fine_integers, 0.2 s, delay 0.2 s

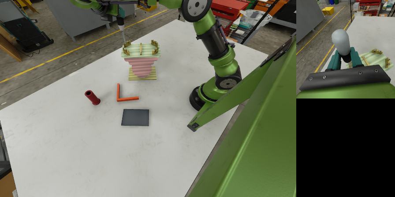R 527 147 1104, 44 -75 -49, -87 -50 0, 32. Camera 28 452 1291, 36 -36 -86, -71 -71 0
52700,14669,110369,20358,-11792,11893,3199

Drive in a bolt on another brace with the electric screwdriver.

52498,14736,109782,20438,-11802,11713,2247
